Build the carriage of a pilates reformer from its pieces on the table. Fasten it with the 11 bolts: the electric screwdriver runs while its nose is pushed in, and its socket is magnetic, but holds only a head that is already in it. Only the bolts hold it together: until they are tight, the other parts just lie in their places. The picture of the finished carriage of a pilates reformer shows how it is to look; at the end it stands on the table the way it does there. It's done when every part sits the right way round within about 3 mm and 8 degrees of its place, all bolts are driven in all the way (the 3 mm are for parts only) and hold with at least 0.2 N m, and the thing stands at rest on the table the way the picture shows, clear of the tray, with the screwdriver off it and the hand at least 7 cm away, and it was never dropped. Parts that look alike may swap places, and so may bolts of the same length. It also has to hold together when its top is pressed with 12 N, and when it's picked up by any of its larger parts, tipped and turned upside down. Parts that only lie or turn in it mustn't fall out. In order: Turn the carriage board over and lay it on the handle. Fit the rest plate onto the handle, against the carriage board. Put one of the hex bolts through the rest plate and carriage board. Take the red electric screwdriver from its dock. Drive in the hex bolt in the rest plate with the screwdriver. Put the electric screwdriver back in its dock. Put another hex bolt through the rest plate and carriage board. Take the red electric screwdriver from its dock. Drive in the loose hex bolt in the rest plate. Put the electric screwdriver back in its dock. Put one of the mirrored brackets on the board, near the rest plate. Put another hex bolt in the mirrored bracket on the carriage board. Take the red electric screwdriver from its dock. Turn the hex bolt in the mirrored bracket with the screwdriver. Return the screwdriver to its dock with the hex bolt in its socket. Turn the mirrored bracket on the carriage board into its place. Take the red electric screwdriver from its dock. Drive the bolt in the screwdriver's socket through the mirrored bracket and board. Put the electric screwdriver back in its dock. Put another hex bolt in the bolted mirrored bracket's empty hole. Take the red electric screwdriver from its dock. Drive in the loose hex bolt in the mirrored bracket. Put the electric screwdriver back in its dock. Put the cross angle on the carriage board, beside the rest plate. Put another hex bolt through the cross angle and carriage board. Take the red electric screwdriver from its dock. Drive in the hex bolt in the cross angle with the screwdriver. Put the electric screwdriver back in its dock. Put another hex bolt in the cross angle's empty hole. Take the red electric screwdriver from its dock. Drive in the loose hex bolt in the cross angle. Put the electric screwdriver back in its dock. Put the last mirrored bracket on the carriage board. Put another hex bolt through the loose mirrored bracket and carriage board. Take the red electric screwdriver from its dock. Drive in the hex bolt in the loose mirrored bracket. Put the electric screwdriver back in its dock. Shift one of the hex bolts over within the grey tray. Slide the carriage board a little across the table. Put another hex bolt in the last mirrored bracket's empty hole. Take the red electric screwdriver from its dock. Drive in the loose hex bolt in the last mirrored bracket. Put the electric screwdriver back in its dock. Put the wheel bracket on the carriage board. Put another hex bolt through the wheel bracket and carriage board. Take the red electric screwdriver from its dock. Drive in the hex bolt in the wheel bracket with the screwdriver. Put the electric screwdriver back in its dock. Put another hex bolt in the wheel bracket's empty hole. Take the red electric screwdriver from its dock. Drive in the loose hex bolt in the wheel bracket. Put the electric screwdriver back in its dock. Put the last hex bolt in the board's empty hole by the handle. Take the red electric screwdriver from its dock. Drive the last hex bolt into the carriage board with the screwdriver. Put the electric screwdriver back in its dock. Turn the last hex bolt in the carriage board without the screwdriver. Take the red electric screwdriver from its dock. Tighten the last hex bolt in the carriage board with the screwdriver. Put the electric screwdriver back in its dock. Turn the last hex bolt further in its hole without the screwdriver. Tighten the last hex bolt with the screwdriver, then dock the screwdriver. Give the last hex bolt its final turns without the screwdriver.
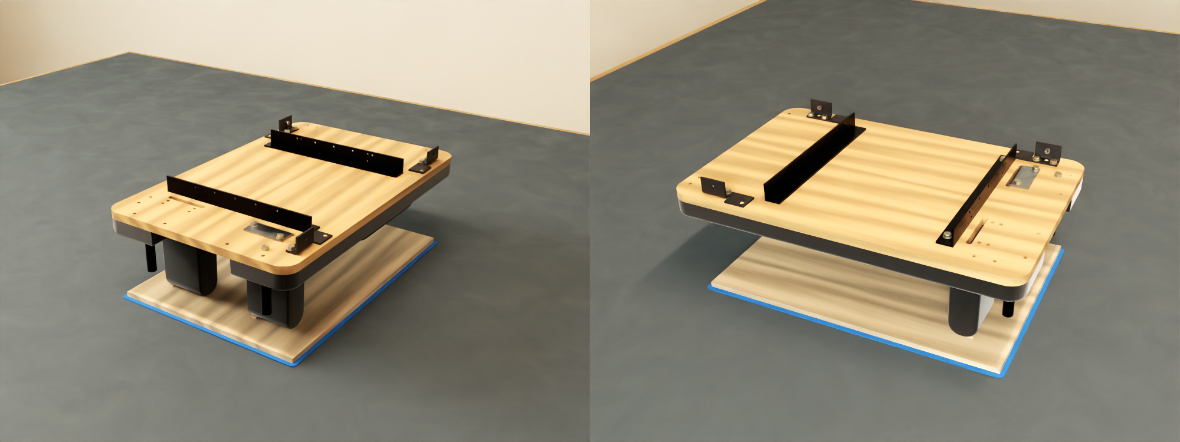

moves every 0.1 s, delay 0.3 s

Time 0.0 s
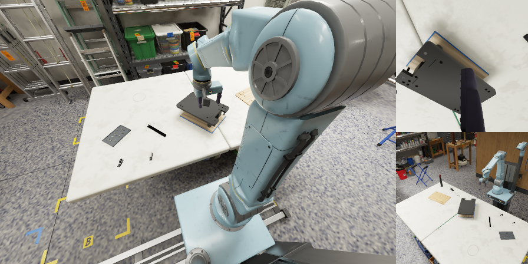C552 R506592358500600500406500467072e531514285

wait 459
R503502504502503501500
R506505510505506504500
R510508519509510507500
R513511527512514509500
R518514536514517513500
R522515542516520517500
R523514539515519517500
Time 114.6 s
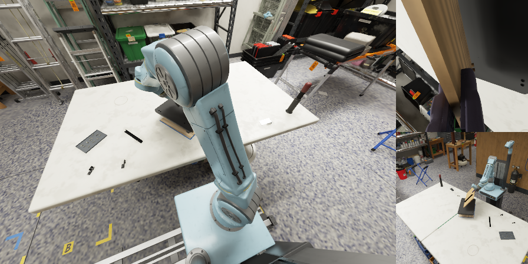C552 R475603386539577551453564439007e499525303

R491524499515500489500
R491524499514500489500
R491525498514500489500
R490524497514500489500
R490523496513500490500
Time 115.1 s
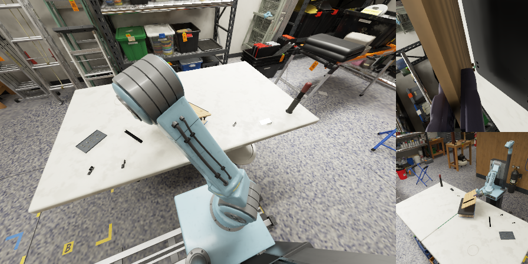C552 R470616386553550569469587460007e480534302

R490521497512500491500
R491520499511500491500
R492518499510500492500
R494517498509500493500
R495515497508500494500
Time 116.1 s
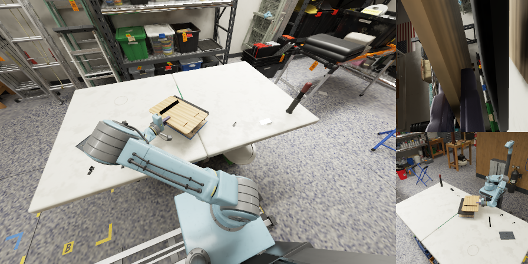C552 R462637384561504579497600497007e447569297

hold
hold
hold
R500499500
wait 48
R500500500502500499500
R500502500
R500504500502500499500
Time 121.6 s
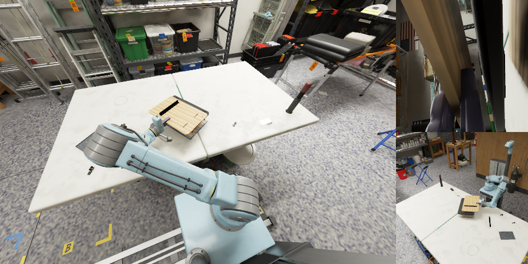C552 R461638384561502579499600498007e446572297

R500504500502500499500
R500504500502500498500
R499504500502500498500
R499504500502500499500
R500504500502501499500
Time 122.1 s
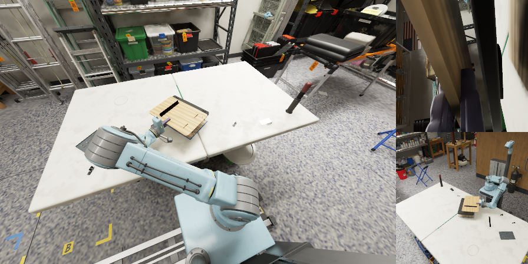C552 R461640384561500579500600500007e445574297

R500504501502501499500
R500505501502500498500
R501504500502500498500
R500504500
R500503500501500500500
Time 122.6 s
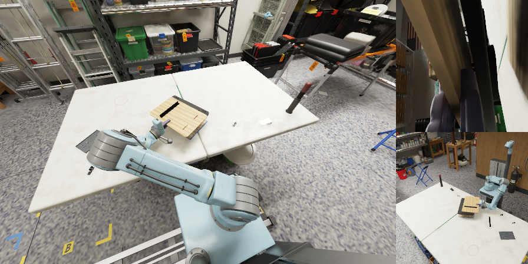C552 R461643384562497578502600503007e443578297

R501503500
R501502500
R500502500
R500501499
R500501499
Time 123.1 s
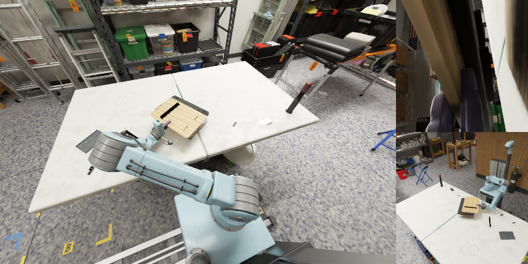C552 R461645384562496578502600504007e442581298

hold
R500501500
R500502500
R500499500
hold
hold
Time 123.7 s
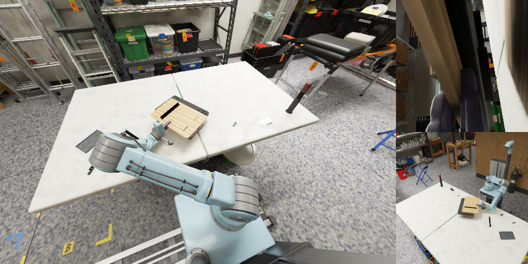C552 R461645384562495579503600504007e442582298

hold
hold
hold
hold
hold
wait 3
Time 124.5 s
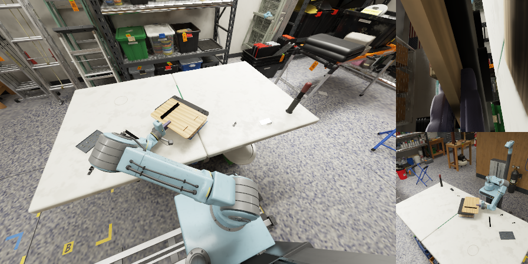C552 R461645384562495579503600504007e442582297

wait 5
R500500500500500500515
hold
hold
hold
hold
R500501500
R500502500
R500503500
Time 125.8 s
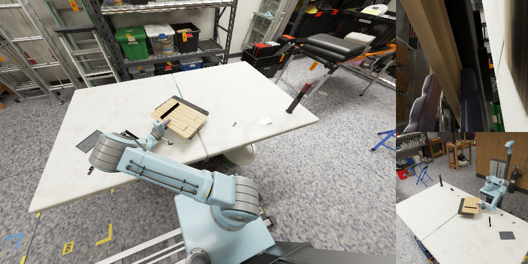C552 R461645384562495579503600504022e442582298

R500503500
R500502500
R500502500
R497502496
R494502492
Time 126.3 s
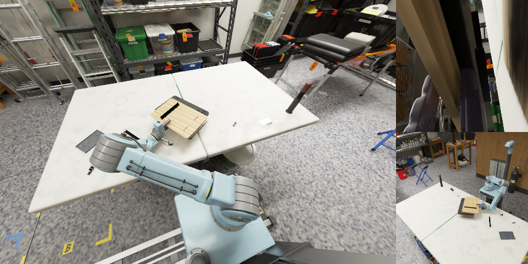C552 R461646384562495578503600504022e441583298

R491501488
R490500487
R489500486
R489500486
R491500489
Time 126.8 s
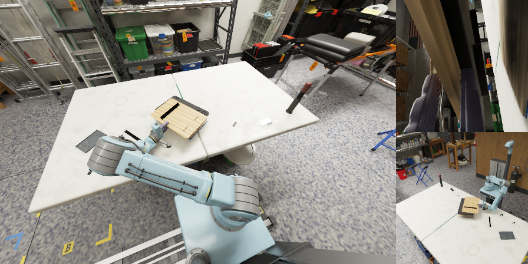C552 R458647380562495579503600504022e441583295

R493500492
R496500496
hold
R500500500
hold
